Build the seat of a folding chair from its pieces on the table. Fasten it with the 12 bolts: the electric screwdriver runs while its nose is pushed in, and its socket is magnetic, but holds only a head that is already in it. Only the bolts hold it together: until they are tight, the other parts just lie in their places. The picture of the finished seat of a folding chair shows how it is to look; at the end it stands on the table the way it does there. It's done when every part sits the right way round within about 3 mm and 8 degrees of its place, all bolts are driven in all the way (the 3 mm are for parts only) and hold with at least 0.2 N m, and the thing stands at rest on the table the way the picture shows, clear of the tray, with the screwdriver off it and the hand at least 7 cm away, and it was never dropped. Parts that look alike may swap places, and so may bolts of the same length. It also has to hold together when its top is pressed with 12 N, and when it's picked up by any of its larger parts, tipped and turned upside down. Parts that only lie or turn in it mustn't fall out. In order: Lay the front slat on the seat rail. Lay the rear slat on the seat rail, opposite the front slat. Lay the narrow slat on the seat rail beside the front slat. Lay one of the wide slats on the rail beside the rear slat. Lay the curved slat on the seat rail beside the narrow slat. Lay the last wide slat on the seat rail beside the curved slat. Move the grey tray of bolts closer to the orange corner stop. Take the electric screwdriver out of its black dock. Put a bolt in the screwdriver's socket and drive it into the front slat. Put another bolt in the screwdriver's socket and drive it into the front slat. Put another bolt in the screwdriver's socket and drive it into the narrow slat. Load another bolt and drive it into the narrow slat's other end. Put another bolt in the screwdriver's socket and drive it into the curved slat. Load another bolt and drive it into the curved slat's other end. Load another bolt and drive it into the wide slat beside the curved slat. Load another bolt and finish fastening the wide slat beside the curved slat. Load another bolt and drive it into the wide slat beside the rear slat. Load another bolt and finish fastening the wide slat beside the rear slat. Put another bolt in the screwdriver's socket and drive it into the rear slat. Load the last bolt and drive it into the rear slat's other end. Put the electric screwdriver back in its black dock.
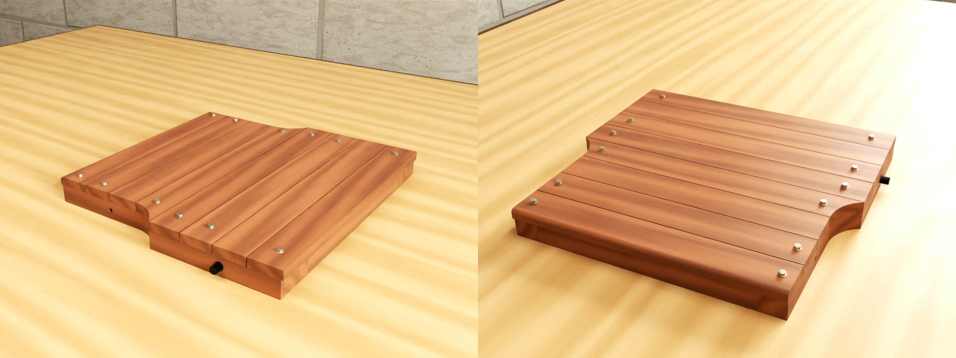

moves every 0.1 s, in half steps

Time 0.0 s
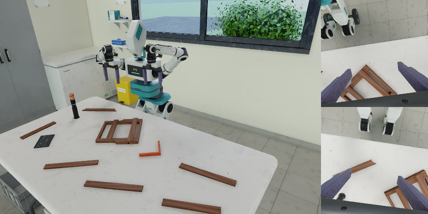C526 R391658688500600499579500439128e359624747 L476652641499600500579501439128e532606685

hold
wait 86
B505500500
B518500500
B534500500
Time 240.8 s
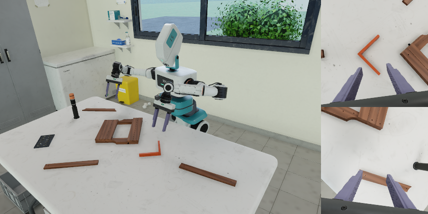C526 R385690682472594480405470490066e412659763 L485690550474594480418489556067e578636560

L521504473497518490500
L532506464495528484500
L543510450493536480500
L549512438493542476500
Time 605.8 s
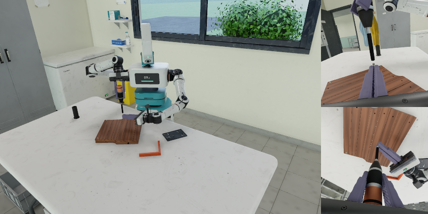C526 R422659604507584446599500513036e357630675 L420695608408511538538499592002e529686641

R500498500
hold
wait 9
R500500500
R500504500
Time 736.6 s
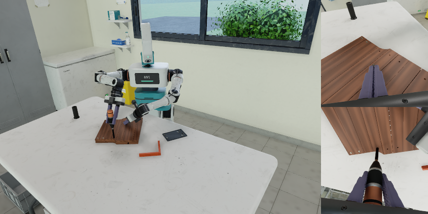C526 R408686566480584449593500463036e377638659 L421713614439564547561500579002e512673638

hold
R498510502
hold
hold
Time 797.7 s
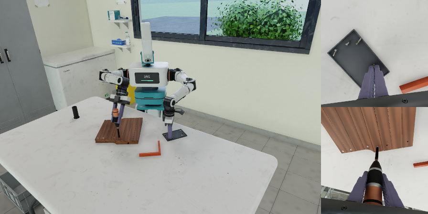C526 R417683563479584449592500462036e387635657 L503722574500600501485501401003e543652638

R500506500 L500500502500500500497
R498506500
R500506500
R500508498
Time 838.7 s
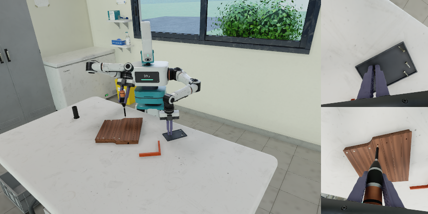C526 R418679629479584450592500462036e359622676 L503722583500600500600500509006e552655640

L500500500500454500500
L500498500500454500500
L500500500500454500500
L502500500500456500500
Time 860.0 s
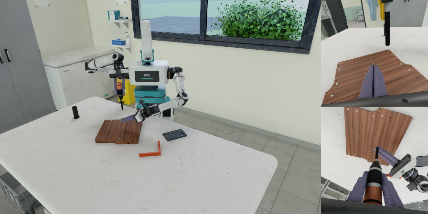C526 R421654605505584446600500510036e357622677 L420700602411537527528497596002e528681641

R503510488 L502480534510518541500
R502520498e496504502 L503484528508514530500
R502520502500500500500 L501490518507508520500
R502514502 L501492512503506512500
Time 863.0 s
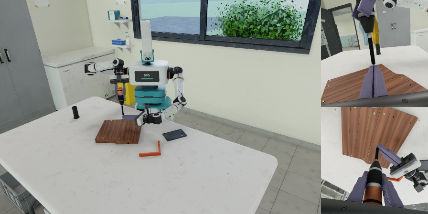C526 R422663604507584445599501513036e355626676 L421697608408512538538499592002e525689644

R502512500
hold
R500506500
R500502500
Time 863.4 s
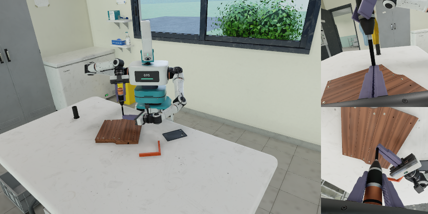C526 R422664603507584446599501513036e355626676 L421696608408511538538499592002e525689644

R500500500
R502498500
hold
hold
hold
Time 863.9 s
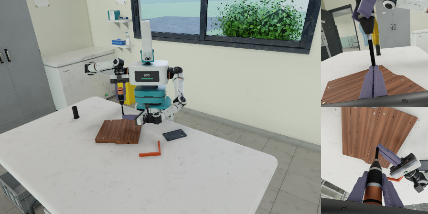C526 R422663603506584446599501513036e356626676 L421696608408511538538499592001e525689644

hold
hold
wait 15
L500498500500500500514
L500498500500500500513
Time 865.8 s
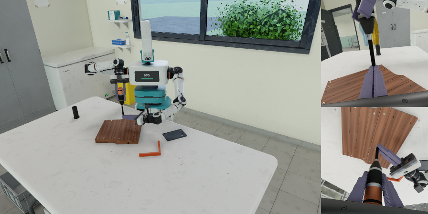C526 R422663603506584446599501513036e356626676 L421696608408511538538499592001e525689644

hold
hold
L500498502
hold
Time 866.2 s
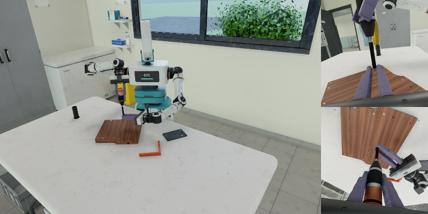C526 R423664603507584446599501513036e355626676 L421695608408511538539500592014e525688644

R500494500 L506504498
L514502495
R500496500 L527498489
L545496484498500498500
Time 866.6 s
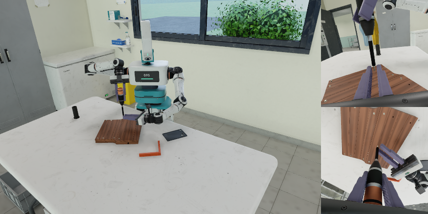C526 R422664603507584446599501513036e355626676 L424696607408511538538499592014e526688644

R500496494 L565500479492502492496
R503494482 L581504476483502483500
R506490464 L591512475475504477500
R511484442 L601520475470506468506
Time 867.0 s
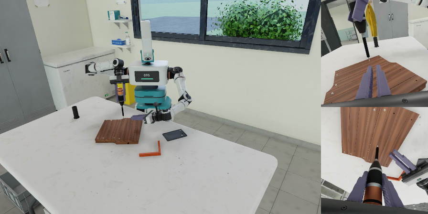C526 R423663599507584446599501513036e358626674 L440697602411526537540506592010e536683642

R512484423 L609522476466508464500
R515492413 L611520478464510462500
R515508409 L611520478466512460500
R515526409 L611520478466514460500
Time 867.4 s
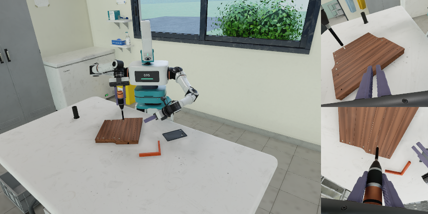C526 R426662581507584447599501513036e369626666 L464701597425558531549517586010e548673642

R514542417 L611518476466516460500
R512550429 L611516476468516458500
R507550444 L612514474470516458500
R504546462 L614514472472518458500
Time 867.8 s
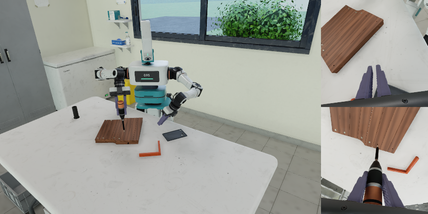C526 R428673565506584446599501513036e379632659 L489705591450584521564520574010e555663642

R501538478 L616514472472518458500
R500524492 L616512474474520457500
R500512500 L611512476476520457500
L599510479480518461500
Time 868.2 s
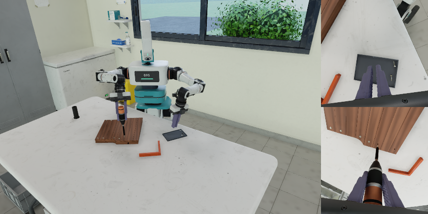C526 R429679562506584446599501513036e380636658 L514708585481598508579510561010e561657644

R500500502 L581506482484514469500
L557502485489510477500
L535500490495506486500
hold
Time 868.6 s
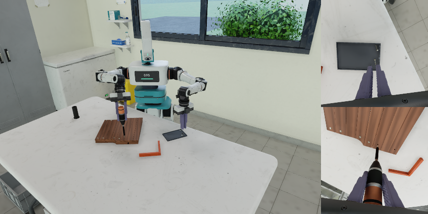C526 R429679562507584446599501513036e380636658 L527709582499600500585501553010e564655646

L502500500
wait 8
L500500500
hold
hold
hold
hold
hold
hold
L498508504
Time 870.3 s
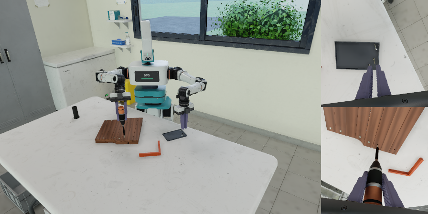C526 R429679562507584446599501513036e380636658 L527709582499600500585500553010e564655646

L496516508498498500503
L493530514
L491538518500498498500
L493540516500498498500
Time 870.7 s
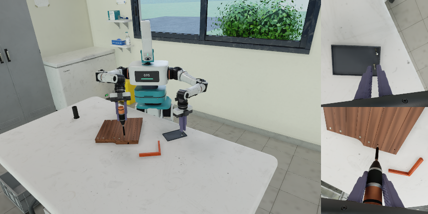C526 R429679562507584446599501513036e380636658 L526716585500600500584500554013e565658647

L493532512
L498522506
L500514502
L500510502
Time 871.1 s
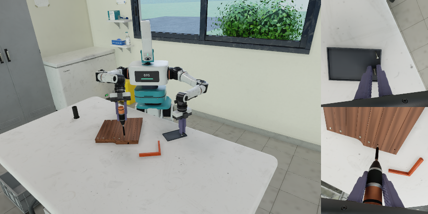C526 R428679562507584446599501513036e380636658 L525721586500600500584500555013e566661648

L500506502
hold
L500500500500500500495
hold
L500500500500500500495
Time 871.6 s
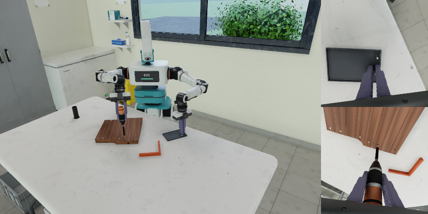C526 R429679562507584446599501513036e380636658 L525721586500600500584500555007e566661648

hold
L500500500500500500497
hold
hold
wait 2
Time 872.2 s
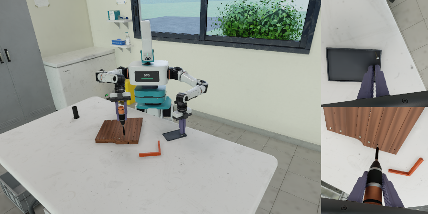C526 R429679562507584446599501513036e380636658 L525721586501600500584500555006e566661648

L498500500500496500500
L494500502500490500500
L490500505500482502500
L485500509500476502500
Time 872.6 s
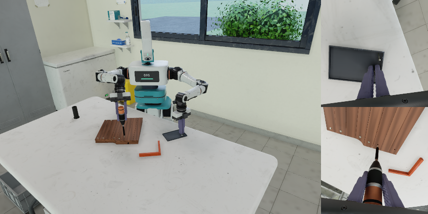C526 R428679562507584446599501513036e380636658 L524721587500600500578500563006e566661648

L483500509500472500500
L480500509500470500500
L482500509500468500500
L483500509500472500500
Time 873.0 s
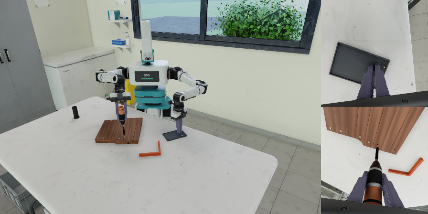C526 R428679562507584446599501513036e380636658 L520721589500600500561500579006e565662647

L488500505500480500500
L492502504500486500507
L496502502500492500500
hold
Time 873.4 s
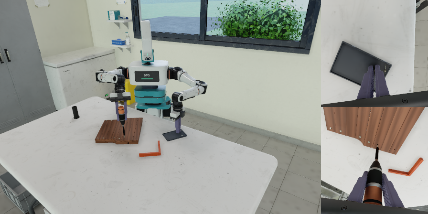C526 R429679562507584446599501513036e380636658 L518721589501600500554500584006e565662647

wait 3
L500498500
hold
hold
L500492500
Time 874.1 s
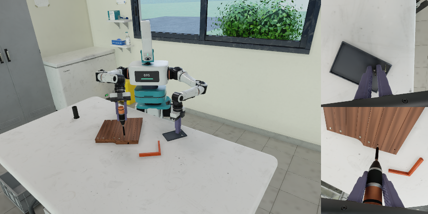C526 R428679562507584446599501513036e380636658 L518722589501600500554500584013e565662647

L502484500500500500497
L510466495500500500507
L519450487
L523448485500500502500
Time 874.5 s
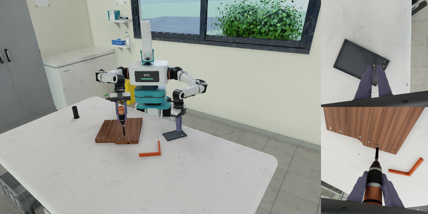C526 R429679562507584446599501513036e380636658 L520715588500600500554500584013e565659647

L521458487
L514476493
L504490496
hold
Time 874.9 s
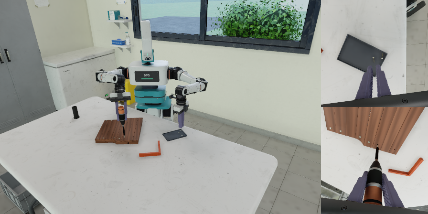C526 R429679562507584446599501513036e380636658 L523709586500600500554500584010e565656647

L500500500
hold
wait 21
L500506502
R500500500 L496524504
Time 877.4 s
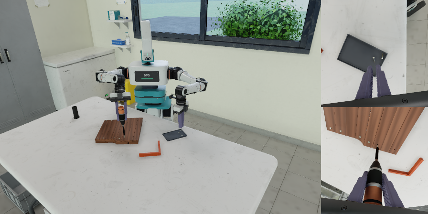C526 R428679562507584446599501513036e380636658 L523709586500600500554500584010e565657647

R502504500 L494540504
R502508500 L494548504
R500510502 L496544504498502500500
R498508502 L500532502
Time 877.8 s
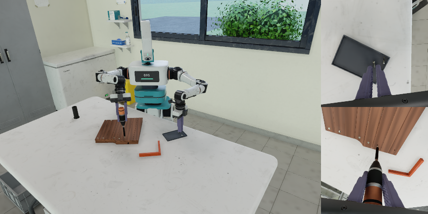C526 R429681562507584446599501513036e380637658 L522719587500600499555500584010e565661647

R498506502 L500520500500500500500
R500504502 L500514500
R500504502 L500510502
hold
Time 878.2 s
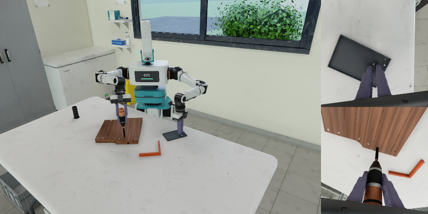C526 R429683562507584446599501513036e379637658 L522722587500600500555500584010e565662647

L500502500
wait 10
L500500500500500500496
R500500500
R500502500
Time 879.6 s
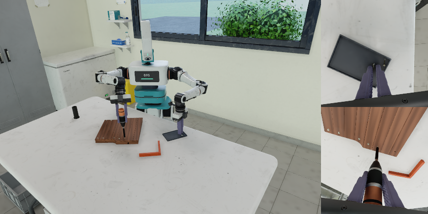C526 R429683562507584446599501513036e379637658 L522722587500600500555500584010e565662648

R500504500
R502506500 L500500500500500500497
R500506500
R500508502
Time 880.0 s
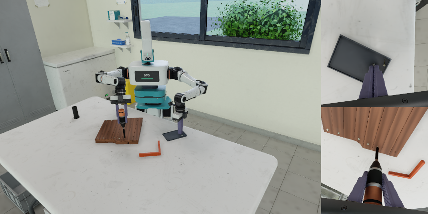C526 R429684562506584446599501513036e379638658 L522722587500600500555500584002e565662647

R500510500
R502512500
hold
R502510500
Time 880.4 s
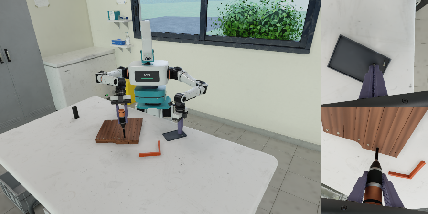C526 R429684562506584445599501513036e379638658 L522722587500600499555500584002e565662647

R502510500
hold
R500510502 L500496500
R500508502 L500488500
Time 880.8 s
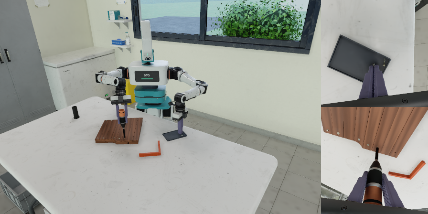C526 R429684563506584445599501513036e379638658 L522722587500600499555500584002e565662647

L500466500
R500510500 L500442498
L500436498
R502510500 L500446500
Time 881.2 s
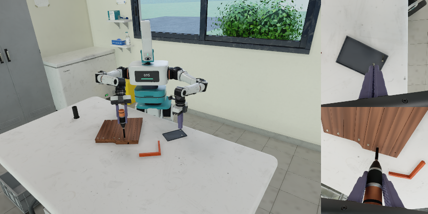C526 R429685563506584445599501513036e379638658 L522710587500600499555501584002e565658647

L500466500
hold
hold
R502510500
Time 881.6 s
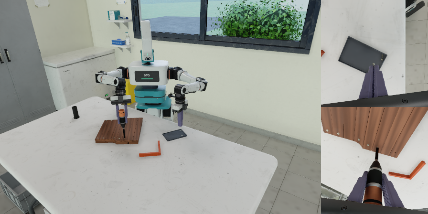C526 R429685562506584445599501513036e379638658 L522707587500600499555500584002e564656646

hold
hold
hold
hold
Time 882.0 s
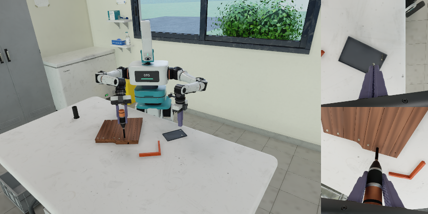C526 R429685562506584445599501513036e379638658 L522707587500600499555500584002e564656646

L500500500
hold
hold
hold
